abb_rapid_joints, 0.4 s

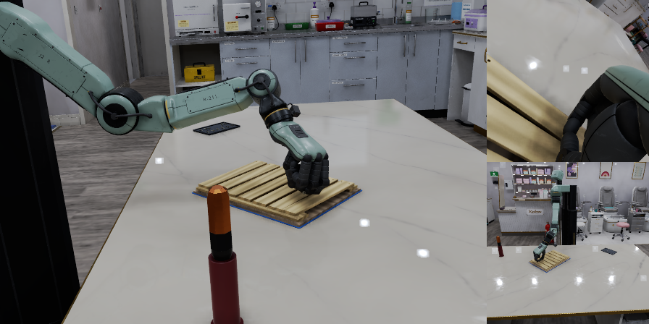R joints -55 40 63 -32 -80 41, 576 527 29, 6 -13 -99, 98 18 3, 0, tips 22 49 128, 25 64 131, 8 53 80, -13 50 71. Torso joints 541. Base. Camera 1366 -94 445, -82 48 -32, 52 85 -5
MoveAbsJ [-54.7,40.4,63.3,-31.9,-79.8,40.7], vmax, fine, tool0;
g_MoveTo 0.0;
Set_thumb [22.0,49.0,127.9];
Set_index [25.0,63.6,130.8];
Set_middle [8.1,52.8,80.3];
Set_ring [-13.3,50.4,71.0];
Set_torso [540.6];
Set_base [0.0,0.0,0.0];

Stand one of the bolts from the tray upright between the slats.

MoveAbsJ [-54.9,40.6,62.1,-32.1,-78.8,41.6], vmax, fine, tool0;
g_MoveTo 0.4;
Set_thumb [22.4,51.2,126.8];
Set_index [24.9,60.8,129.1];
Set_middle [8.1,52.9,80.3];
Set_ring [-13.2,49.6,71.5];
